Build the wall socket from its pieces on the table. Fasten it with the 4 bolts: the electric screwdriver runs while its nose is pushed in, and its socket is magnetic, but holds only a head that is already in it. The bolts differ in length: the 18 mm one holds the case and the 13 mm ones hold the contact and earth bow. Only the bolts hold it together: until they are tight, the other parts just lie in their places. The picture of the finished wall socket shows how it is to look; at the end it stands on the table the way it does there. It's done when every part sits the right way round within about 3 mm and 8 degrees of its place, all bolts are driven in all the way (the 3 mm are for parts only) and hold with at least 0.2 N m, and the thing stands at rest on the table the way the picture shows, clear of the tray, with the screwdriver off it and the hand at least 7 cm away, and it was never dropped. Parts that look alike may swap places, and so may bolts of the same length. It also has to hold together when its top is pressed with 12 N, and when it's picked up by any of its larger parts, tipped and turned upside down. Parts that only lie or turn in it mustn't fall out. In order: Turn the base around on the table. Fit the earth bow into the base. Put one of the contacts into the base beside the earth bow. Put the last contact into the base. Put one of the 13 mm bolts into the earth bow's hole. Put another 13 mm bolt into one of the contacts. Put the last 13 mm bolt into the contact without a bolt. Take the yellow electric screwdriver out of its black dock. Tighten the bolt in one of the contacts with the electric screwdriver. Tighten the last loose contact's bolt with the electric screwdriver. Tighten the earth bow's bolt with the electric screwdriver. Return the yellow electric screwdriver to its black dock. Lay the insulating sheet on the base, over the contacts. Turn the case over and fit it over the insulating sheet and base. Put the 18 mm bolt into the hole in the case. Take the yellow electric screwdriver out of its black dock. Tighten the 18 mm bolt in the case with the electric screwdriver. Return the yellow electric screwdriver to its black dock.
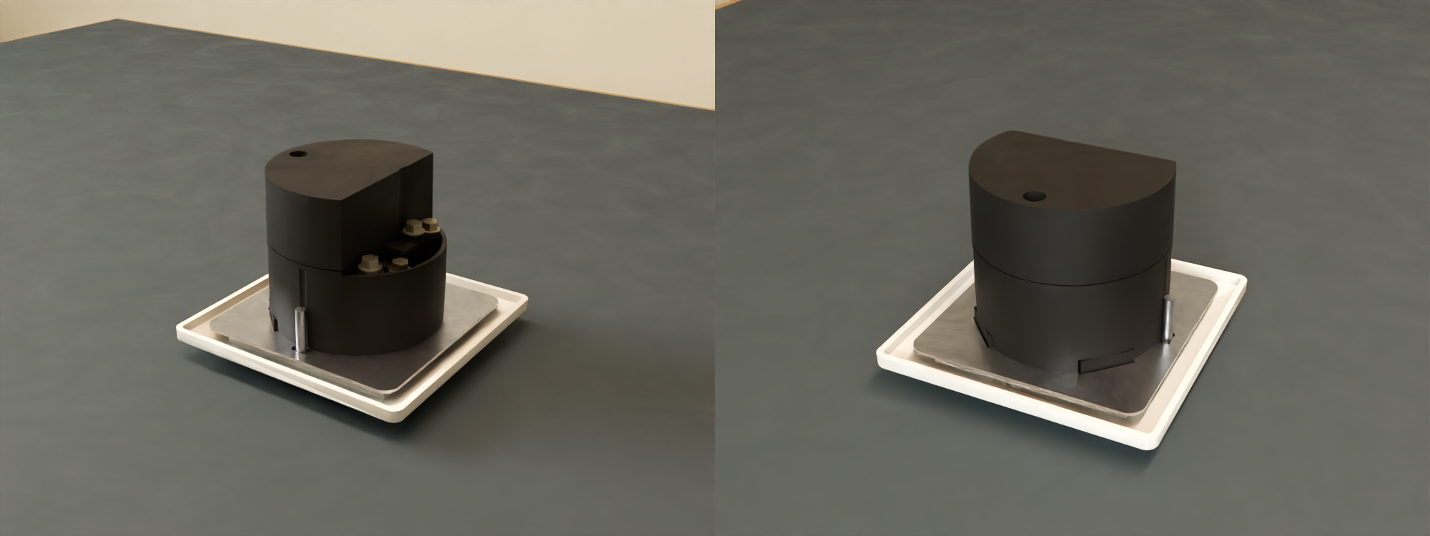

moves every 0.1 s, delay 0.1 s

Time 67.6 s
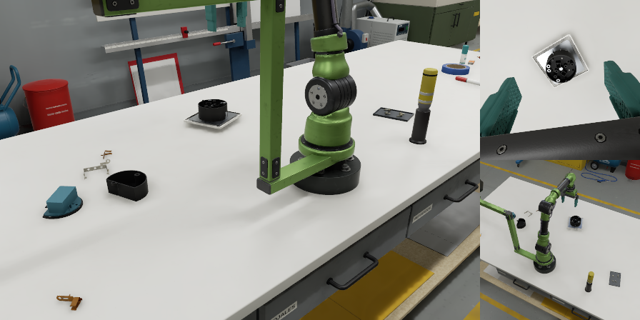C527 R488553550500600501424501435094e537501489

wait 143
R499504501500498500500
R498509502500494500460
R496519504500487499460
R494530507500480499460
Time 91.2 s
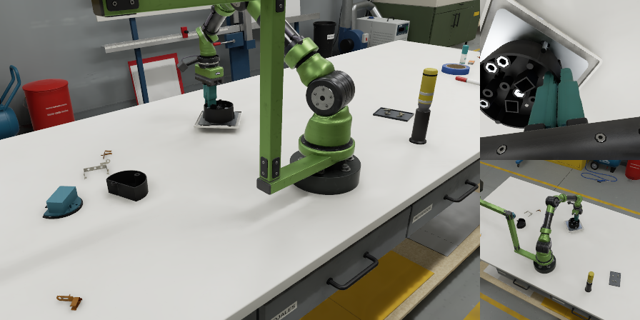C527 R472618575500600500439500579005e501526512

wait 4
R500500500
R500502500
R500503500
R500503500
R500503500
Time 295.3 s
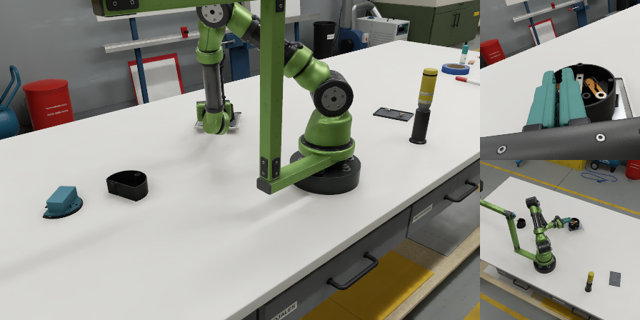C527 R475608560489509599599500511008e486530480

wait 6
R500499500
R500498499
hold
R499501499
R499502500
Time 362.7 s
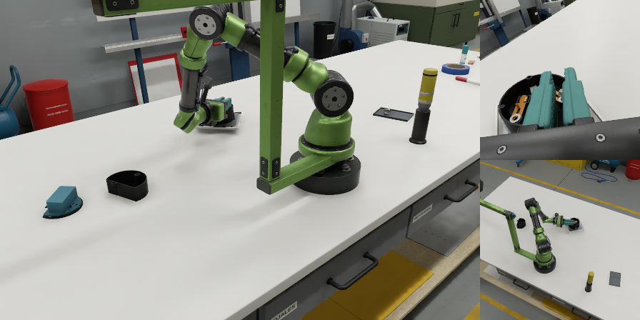C527 R486609561543509590590500457013e482535479

R498498495
R496496491500500501533
R500493492500502504500
R508491496500505509500
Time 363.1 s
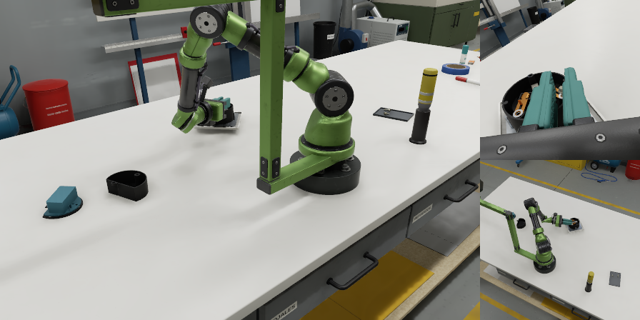C527 R485608558543510590590501457013e482534478

R520491502500510517500
R531494508500515524500
R539498512501518529500
R543502514502521532500
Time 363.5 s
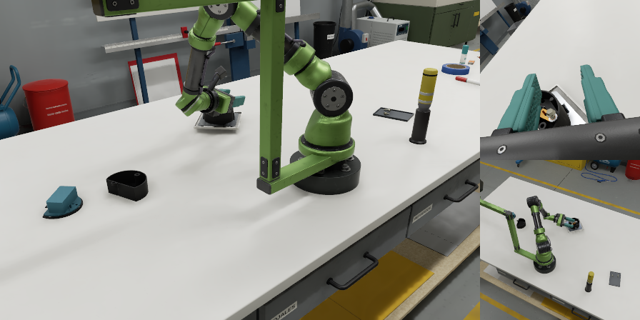C527 R495605560553524582578525442046e489526482

R545503515504524532500
R545504514505526531500
R545504513505527529500
R545504513506528528500
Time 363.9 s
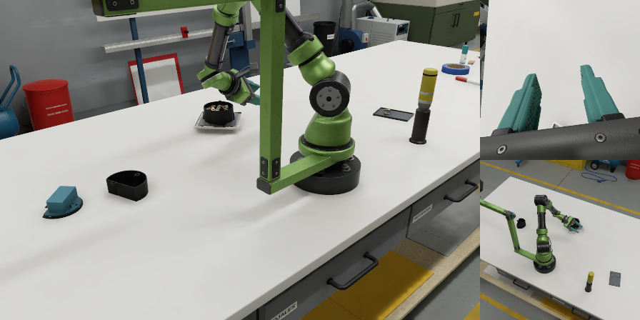C527 R515606566562547562532557424046e501516492

R545504513507529527500
R545504512508531526500
R545504512508532525500
R544504511508532524500
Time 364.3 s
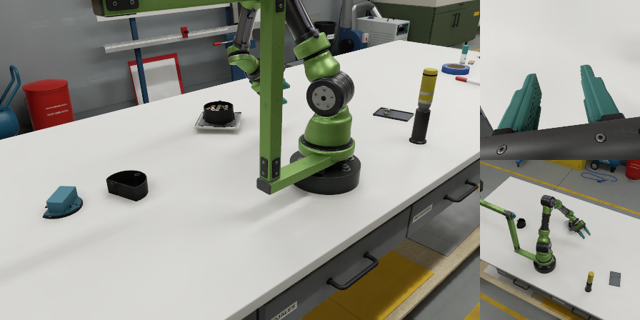C527 R535608571562568540472566431046e514511500

R545504510508533522500
R546505509508535521500
R546505508508537521500
R547505508507537520500
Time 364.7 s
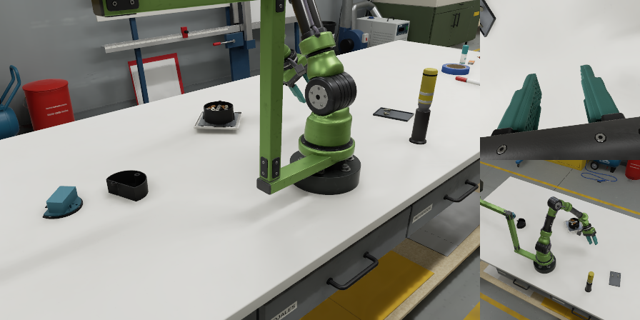C527 R554610576551584519423555467046e525509508

R547506507507538519500
R548507506506539518500
R548507505505539516500
R546506505505539515500
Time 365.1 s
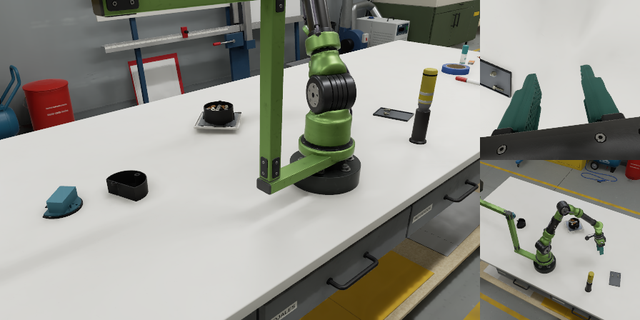C527 R575613579532595502407531523046e537511517

R544506504504539515500
R543507503503538515500
R543507502502537514500
R543507502501538513500
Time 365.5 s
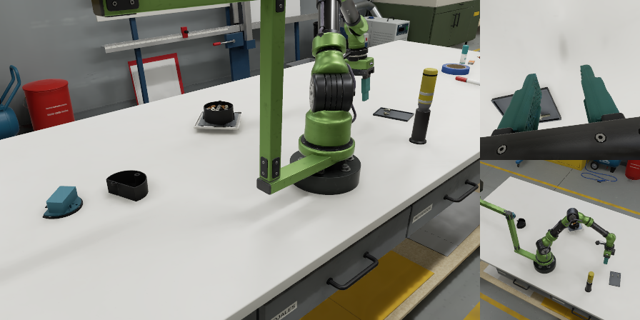C527 R594616581508600495432509572046e551517527

R540507502500536513500
R536508501500532512500e529527517
R528506500500524509500e517525516
R518504501500515505500
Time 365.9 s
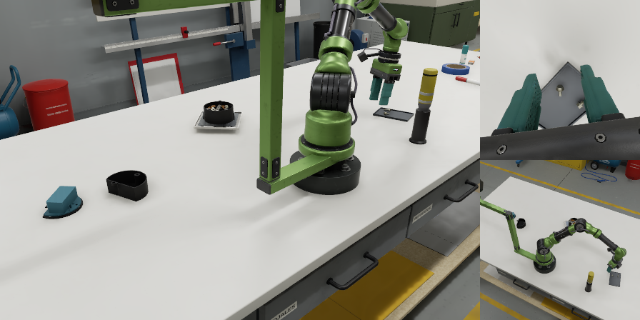C527 R611619582487599496476501597046e566528535

R510502501500508502500e504511507
R504501500500503501500
hold
hold
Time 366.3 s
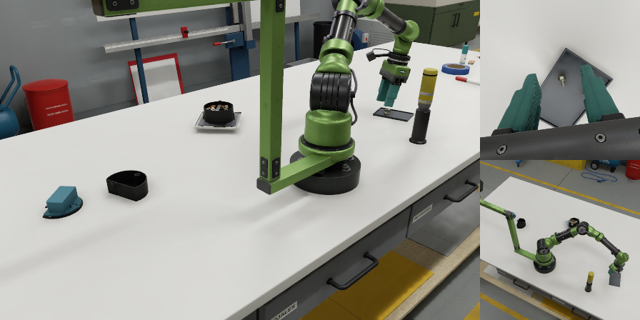C527 R615620582483598497486500599046e568534538

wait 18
R500500500500500500468
R499502500
R499505500
R498509500500501500500
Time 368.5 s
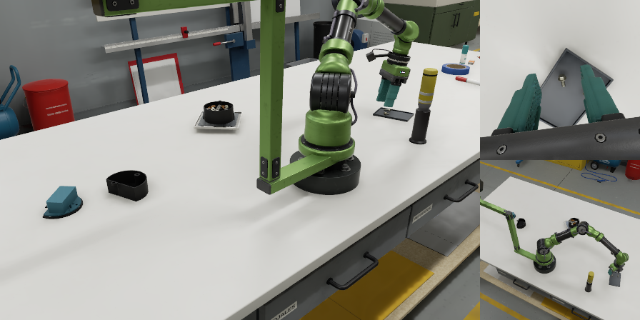C527 R614620582483599497486500599045e568534538

R498512500
R497513500
R498512500
R499509500
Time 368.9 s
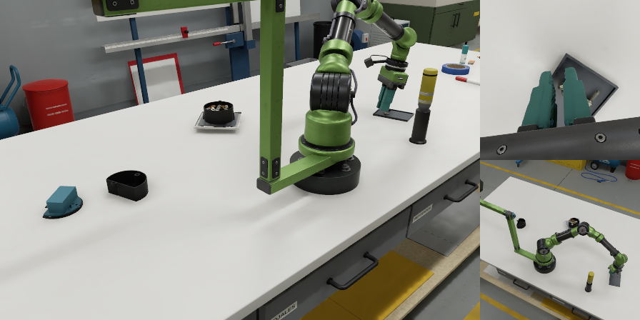C527 R613625582483599497487500599014e568536539

R499506500
R499503500
hold
hold
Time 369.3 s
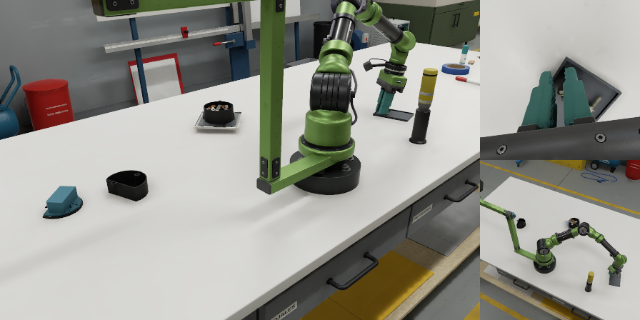C527 R613628582483599497487500599014e568537540

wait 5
R500501500
hold
R500502499
R500502499
R500502500
R500502500
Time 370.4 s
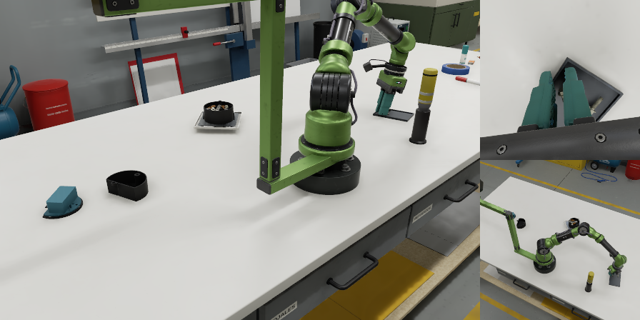C527 R613628582483599497487500599014e568537540

R500503500
hold
R500500500
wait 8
R500500500500500500486
hold
hold
hold
hold
hold
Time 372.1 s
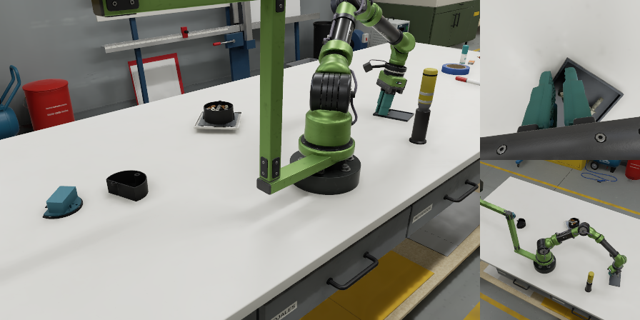C527 R613628582483599497487500599014e568537540

hold
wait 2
R500499500
R501497500
R502493500
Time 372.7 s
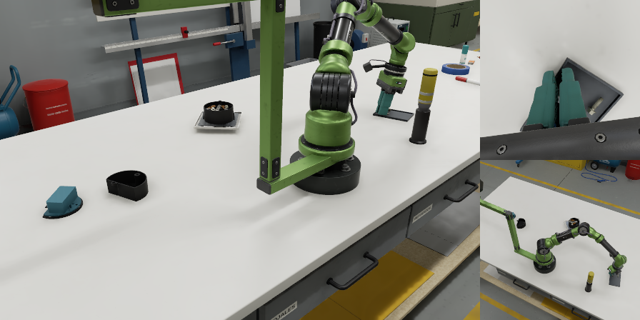C527 R613628582483599497487500599008e568537540

R502489500
R502488500
R501491500
R501495500
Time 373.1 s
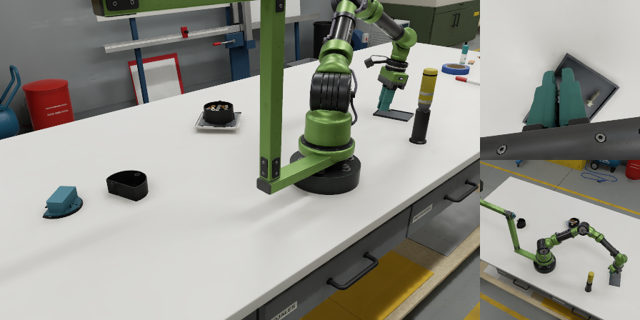C527 R614624582483599497487500599008e568535539

hold
hold
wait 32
R499499500
R495498501499497500500
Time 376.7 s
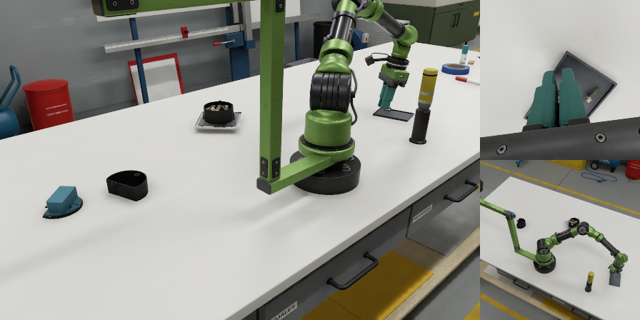C527 R614623582483599497487500599008e568535539

R490496501497492500500
R479492501493485499500
R469489501491478499500
R461487502488472499500
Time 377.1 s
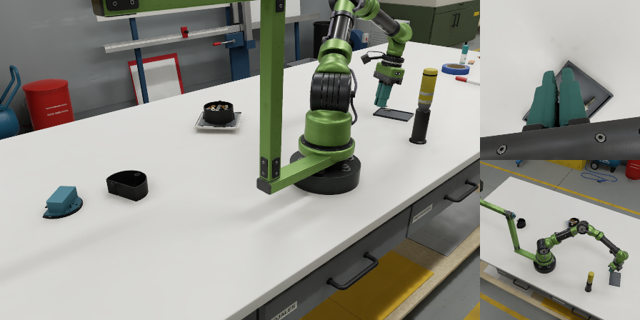C527 R609621582484598490475505597008e565534539

R457486502486468498500
R455488501486467498500
R455490501486468498500
R455490501486468498500
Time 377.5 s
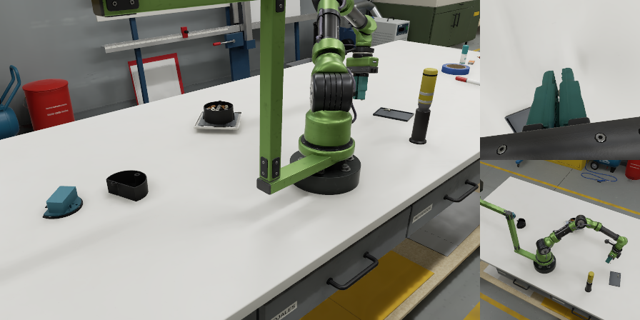C527 R591616582497595468436523573008e553533541

R454490500486468497500
R455491500487468497500
R456491500487468496500
R456492499486468496500
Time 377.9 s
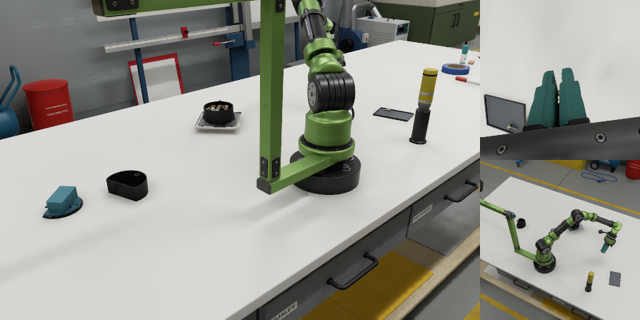C527 R571611582521586453412537528008e539533540

R455493498486468495500
R456493497487468494500
R456494496487468494500
R455494495487468493500
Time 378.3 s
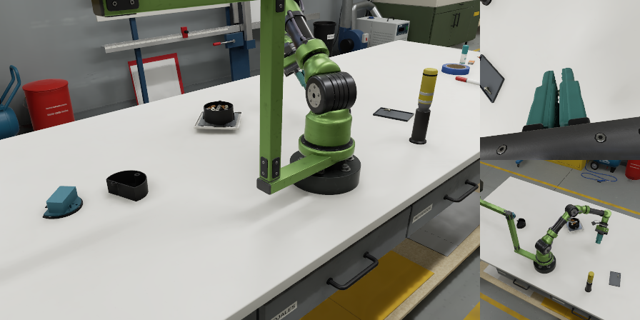C527 R552608581551573455414545476008e523534537

R453494495487468492500
R453494495488468491500
R454495496489469491500
R454496495489469490500
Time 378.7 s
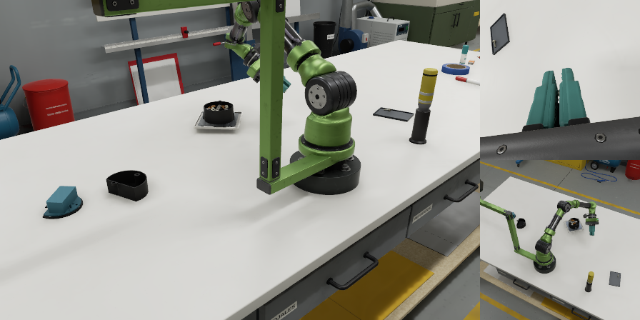C527 R532605579577559474443544431008e507535529

R454496493490469489500
R453496492491469489500
R452497492491468488500
R452498492492467487500
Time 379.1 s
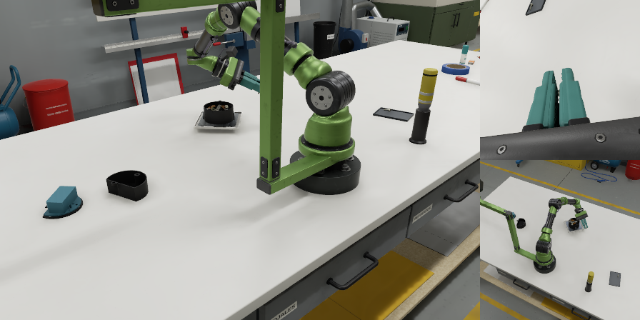C527 R512603577590543506488537408008e494537517

R452498491493467486500
R452498490494468486500
R452498489495468485500
R452499489497468485500
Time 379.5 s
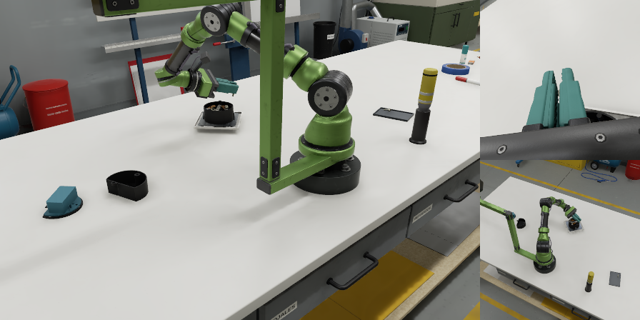C527 R491602573584528546541524412008e485538503

R453501489498468486500
R457503489499471487500
R462504489500474488500
R472503492500481491500
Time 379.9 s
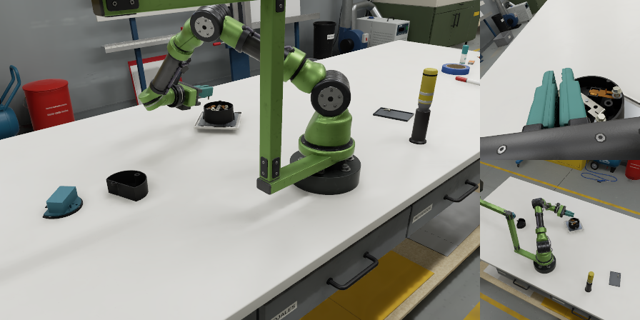C527 R471602568559514580580508440008e481539490

R483503495500489495500
R492502498500495498500
hold
hold
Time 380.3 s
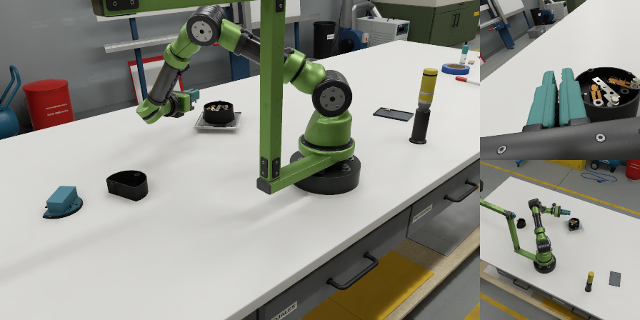C527 R462603565543509590590500457008e479540485

hold
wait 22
R501500500
R505500499
R510500497
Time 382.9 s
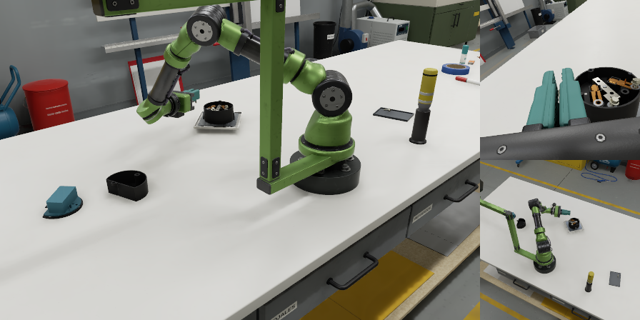C527 R462603565543509590590500457008e480540485

R517500493
R521501492
R517504493
R511506496
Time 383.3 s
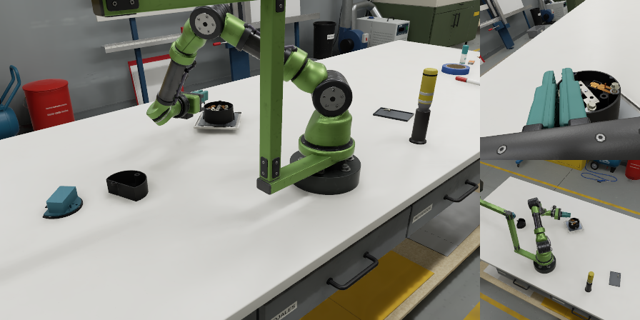C527 R470604563543509590590500457008e482536484

R505506498
R502504499
R500502500
hold
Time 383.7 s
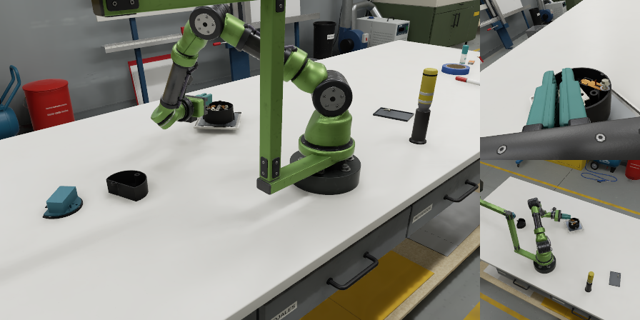C527 R472606562543509590590500457008e481536484

hold
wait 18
R499502500
R499503500
R500503500
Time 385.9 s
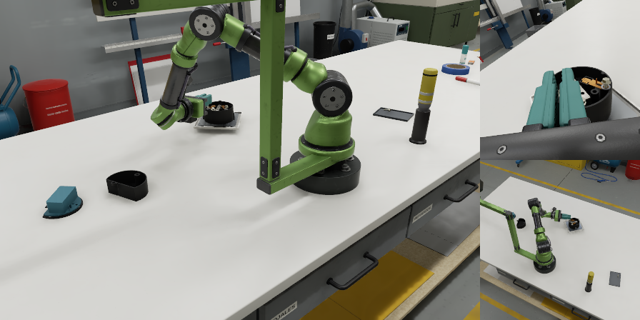C527 R471607562543509590590500457008e481537484

R501503500
R500504500
R500504500
R500503500
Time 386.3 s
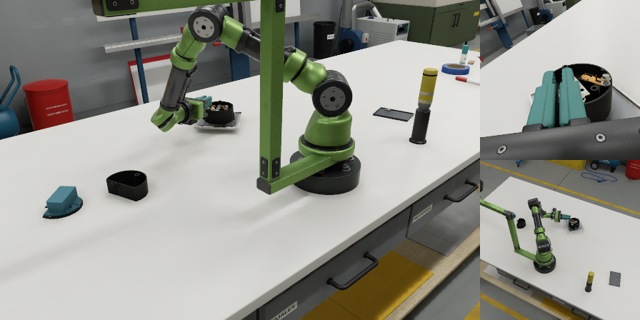C527 R472608562543509590590500457008e481538484

R500503500
R500503500
R500502500
R500500500
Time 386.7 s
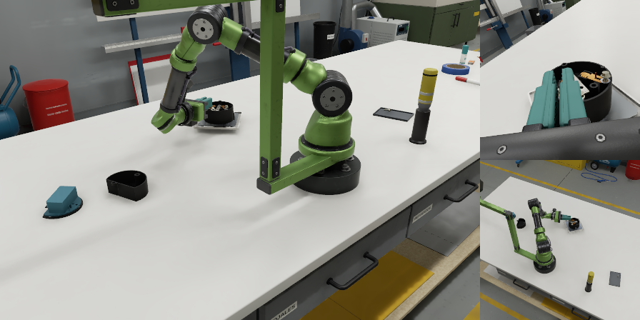C527 R472609562543508590590500457008e480539485

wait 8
R500500500500500500514
R500500500500500500505
hold
hold
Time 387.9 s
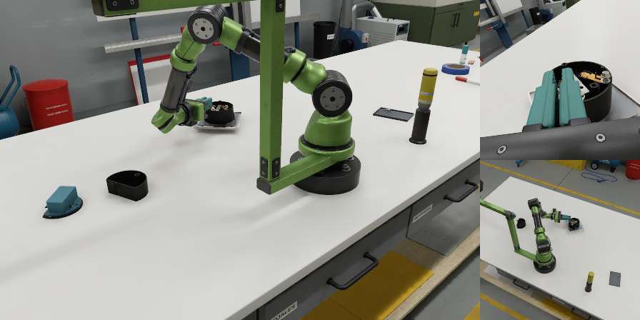C527 R472609562543509590590500457008e480539485

hold
hold
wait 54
R499500499
R498499497
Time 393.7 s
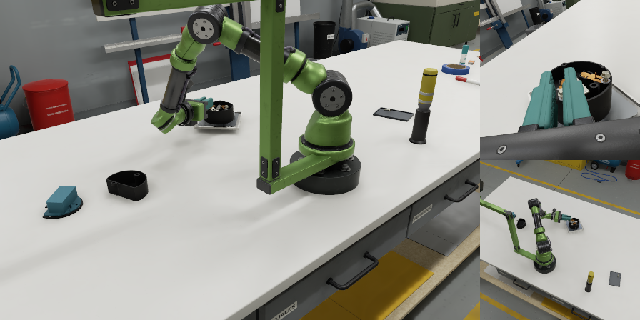C527 R472609562543509590590500457013e480539485

R497497494
R497495492500500500540
R501492494499503500540
R507489499499506501540
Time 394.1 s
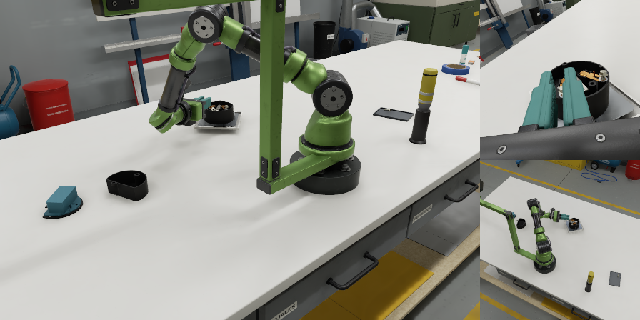C527 R471607559543509590590500457013e480538483

R517489509498510502540
R527490517496514502540
R536491522495518503536
R542492524494520504500
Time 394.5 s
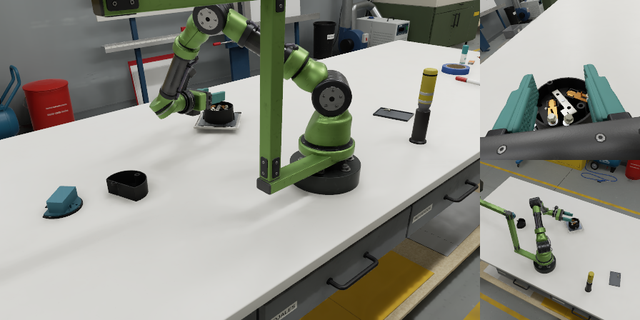C527 R479603564558514580581500442055e483534487

R546493524494520504500
R546494522494520505500
R546494519495520506500
R546493516495519506500
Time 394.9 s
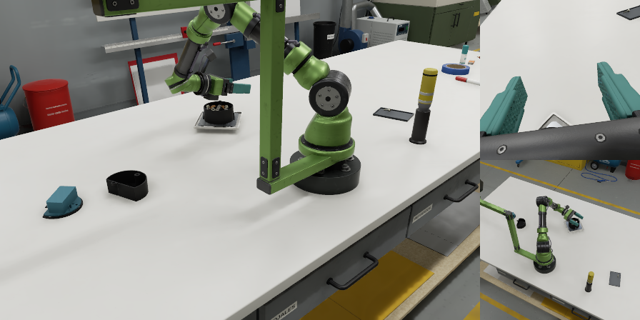C527 R499600574578525558560498420080e489530498

R547492514495519506500
R548492512495519507500
R549492509496519508500
R549493507496518508500
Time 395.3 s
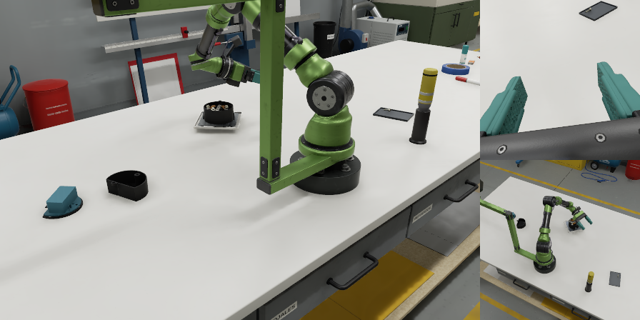C527 R520596580587537531535497406080e497527508

R549493504497517508500
R548493502497517509500
R547493499498517509500
R548493497499517509500
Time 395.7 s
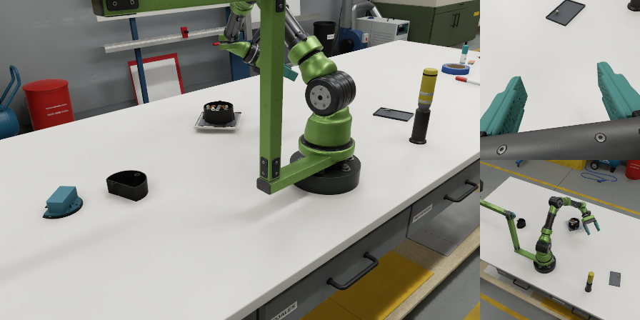C527 R541593581587550506509495401080e508522516

R548493495499517510500
R546492493500516510500
R545492490501515510500
R546493487501515510500
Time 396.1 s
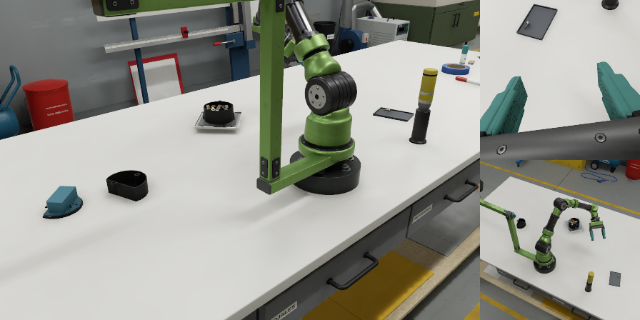C527 R562590579577562485485494401080e520518520

R545493485502516510500
R544493483503516510500
R543493481503515510500
R541493480504514510500
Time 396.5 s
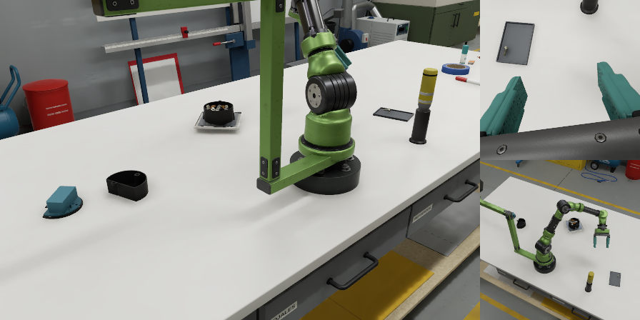C527 R582587572561573470464493407080e532514520

R539493478505514509500
R538493476506514509500
R537492474507514508500
R537492471507513508500
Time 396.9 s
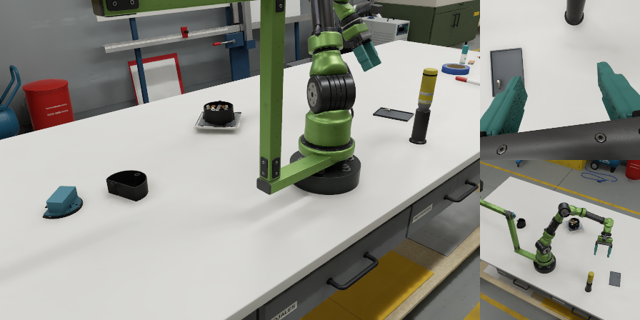C527 R599584562543584466445493416080e542510517

R534493469508513508500
R532493469508513507500
R530493468509512506500
R529492466510512505500
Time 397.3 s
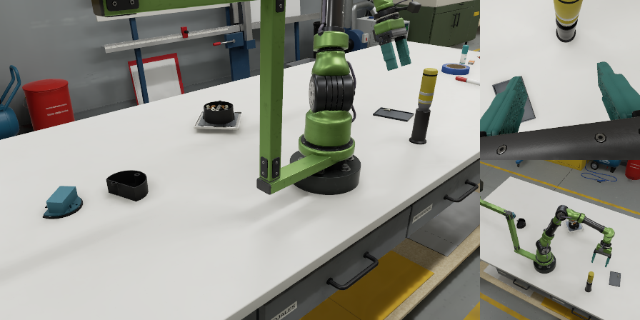C527 R614581548526591469431496428080e551506510

R526493468509512504500
R522494471508510504500
R515496478506507502500
R509497485504505501500
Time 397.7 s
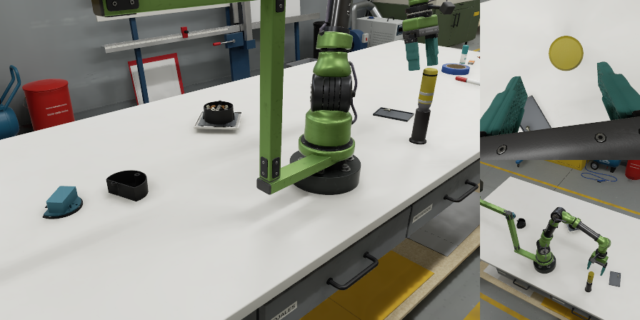C527 R624578535516596479420500440080e556504502

R504499493
hold
R500500499
hold
R500500500
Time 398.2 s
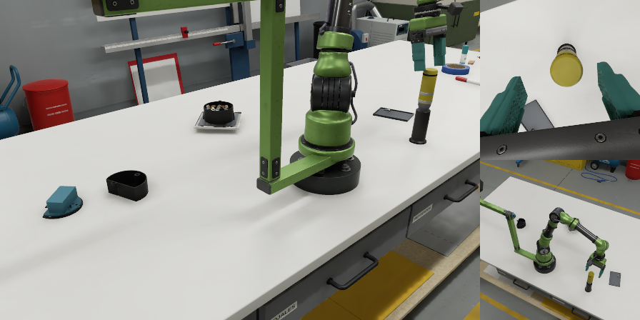C527 R626578532515597480418501442080e557503499

hold
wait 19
R500503499500500500474
R500508498
R500516496
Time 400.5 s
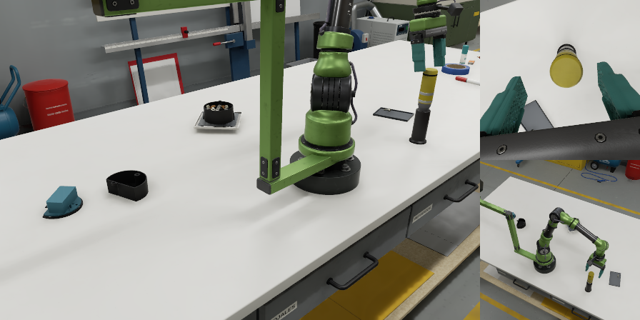C527 R626579532515597480418501442080e557503500

R500525493
R500528492
R500526494
R501522496
